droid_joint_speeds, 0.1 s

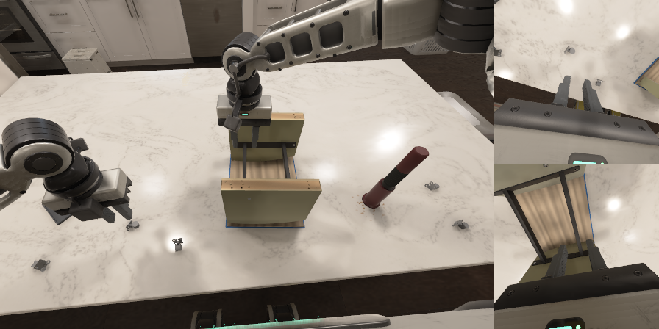R joints 103 9 -121 81 -71 65 -112, 472 -24 925, 0 0 -100, 8 100 0, 36. L joints 25 59 -37 131 63 -103 -116, 311 250 896, 0 0 -100, 16 -99 0, 24. Torso joints 441. Base. Head -4 53. Camera 114 -5 1306, 60 -4 -80, -7 -100 0

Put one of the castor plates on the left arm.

[0.27, 0.14, 0.15, 0.12, 0.15, 0.23, 0.12, 0.67, -0.07, -0.48, -0.47, 0.03, -0.56, -0.06, 0.34, 0.78, -0.006, 0.000, 0.000, 0.00, 0.00, 0.00]
